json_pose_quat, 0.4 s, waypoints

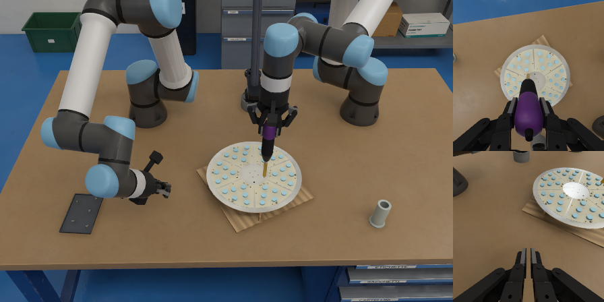R 528 -305 121, -56 39 -73, 56 83 1, 6. L 468 1 291, 0 -2 -100, -14 -99 2, 35. Camera 1305 -138 1034, -71 2 -70, 2 100 0
{"right": {"position": [0.528, -0.305, 0.121], "rotation": [0.350, -0.270, -0.890, -0.112], "gripper": 0.006}, "left": {"position": [0.468, 0.001, 0.291], "rotation": [0.008, 0.998, -0.070, 0.000], "gripper": 0.035}}

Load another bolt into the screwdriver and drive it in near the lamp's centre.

{"right": {"position": [0.522, -0.402, 0.102], "rotation": [0.245, -0.143, -0.958, -0.037], "gripper": 0.008}, "left": {"position": [0.462, 0.012, 0.267], "rotation": [0.005, 0.998, -0.070, 0.000], "gripper": 0.025}}
